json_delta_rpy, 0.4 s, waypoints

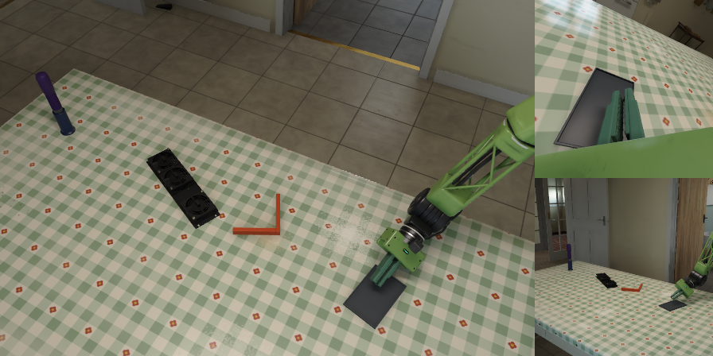R 1024 191 43, 60 71 -38, 75 -32 58, 6. Base. Camera 1260 699 1084, 4 -62 -78, -100 -6 0

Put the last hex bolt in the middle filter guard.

{"arm": {"position": {"x": 5.9, "y": -12.7, "z": 3.7}, "rotation": {"roll": -18.8, "pitch": -15.8, "yaw": 22.9}, "grip": 0.00}, "base": {"forward": 0.1, "left": -0.2, "turn_left": 0.0}}
